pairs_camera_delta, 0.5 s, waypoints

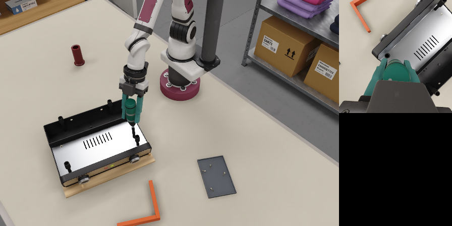R -124 13 1027, -14 84 52, -92 -31 24, 35. Camera 970, 1 -65 -76

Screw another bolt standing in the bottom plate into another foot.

position x=+2 y=+1 z=+1 rotation rx=+0.5 ry=-17.0 rz=-20.2 grip=-35
